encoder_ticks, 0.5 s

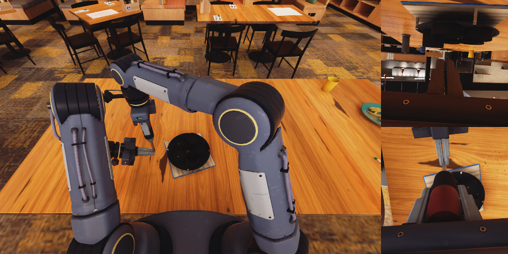R joints -50 50 1 62 -13 84 -47, 412 160 290, -1 2 -100, 99 17 0, 36. L joints -6 49 -49 113 74 88 14, 409 175 117, 17 -90 -40, 98 18 0, 2. Torso joints 480. Base. Head 0 50. Camera 50 2 729, 64 0 -77, 0 -100 0
1483,2611,2059,2753,1899,3004,1519,36,1982,2608,1495,3330,2888,3050,2205,2,480,0,0,2048,2049,2620

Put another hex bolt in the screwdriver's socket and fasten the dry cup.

1483,2613,2057,2759,1896,2999,1520,1,1984,2607,1496,3329,2887,3057,2204,0,481,0,0,2048,2048,2620
